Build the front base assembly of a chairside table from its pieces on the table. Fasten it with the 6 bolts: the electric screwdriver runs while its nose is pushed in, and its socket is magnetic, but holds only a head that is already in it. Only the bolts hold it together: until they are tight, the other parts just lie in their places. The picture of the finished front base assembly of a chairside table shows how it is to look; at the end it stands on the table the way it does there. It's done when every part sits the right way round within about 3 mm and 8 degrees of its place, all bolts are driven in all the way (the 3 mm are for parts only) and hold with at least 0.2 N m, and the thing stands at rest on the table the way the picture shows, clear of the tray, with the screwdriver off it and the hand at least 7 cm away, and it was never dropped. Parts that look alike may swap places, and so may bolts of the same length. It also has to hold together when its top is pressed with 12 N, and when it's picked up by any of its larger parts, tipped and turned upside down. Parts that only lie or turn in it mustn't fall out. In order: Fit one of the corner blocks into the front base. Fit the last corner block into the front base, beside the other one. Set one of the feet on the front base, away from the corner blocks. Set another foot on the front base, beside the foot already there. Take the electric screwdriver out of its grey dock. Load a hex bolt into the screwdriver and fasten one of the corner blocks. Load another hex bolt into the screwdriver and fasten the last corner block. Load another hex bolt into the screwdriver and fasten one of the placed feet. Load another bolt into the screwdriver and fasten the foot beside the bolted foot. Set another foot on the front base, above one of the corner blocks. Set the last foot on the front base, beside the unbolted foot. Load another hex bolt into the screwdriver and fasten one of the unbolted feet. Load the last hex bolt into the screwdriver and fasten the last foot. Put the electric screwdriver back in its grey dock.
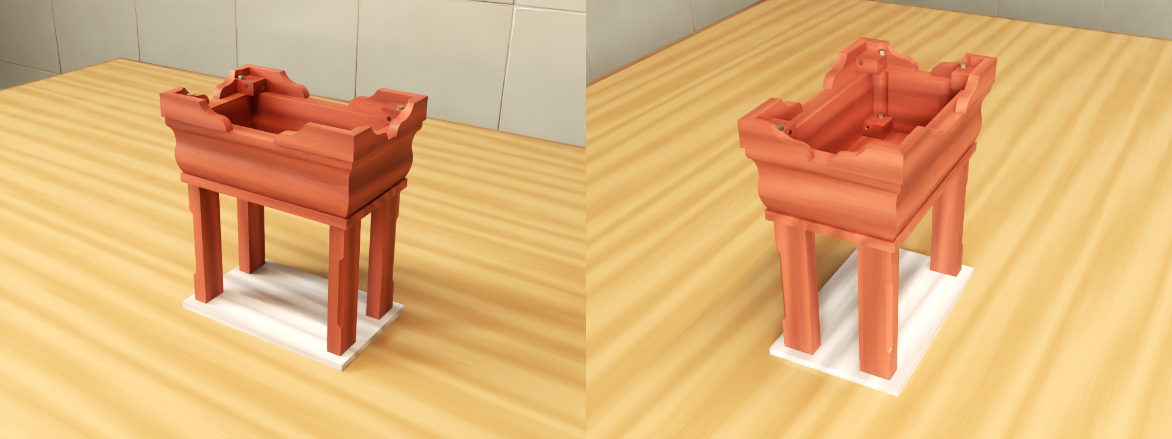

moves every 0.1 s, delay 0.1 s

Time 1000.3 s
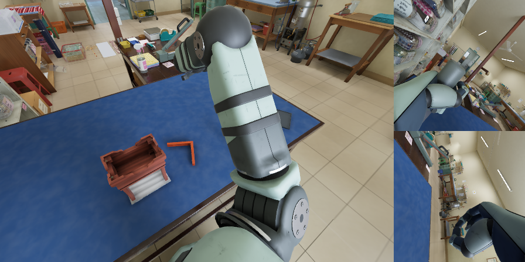C548 R519585417551579534504458591000t515533590i516544591m506537556r492535550e510524320 L350552265554497584584501446000t529445586i517467556m505468555r492470551e399548166 E453548

R505500501500500500500 B479472466
B472463455
B467457449
B466457448
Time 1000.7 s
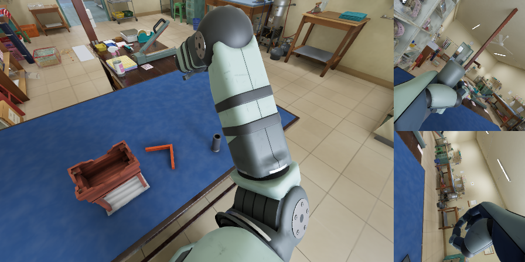C548 R520585417551579534504458591000t515533590i516544591m506537556r492535550e507524319 L351552266555497584584501445000t529445586i517467556m505468555r492470551e399548163 E453548

Lt499498498 B470461453
Lm499493492 B477470463
B485481476
B494492490
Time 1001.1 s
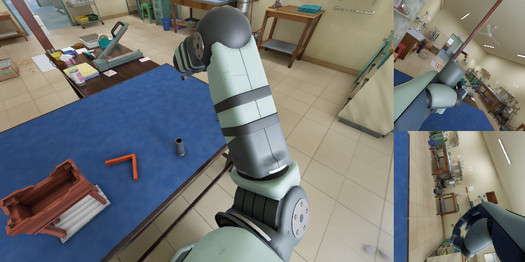C548 R518586417551579534504458591000t515533590i516544591m506537556r492535550e505524319 L349551265554498584584502446000t529445585i517467556m504468555r492470551e396548164 E453548

Rt500502500
hold
hold
Lm501493492
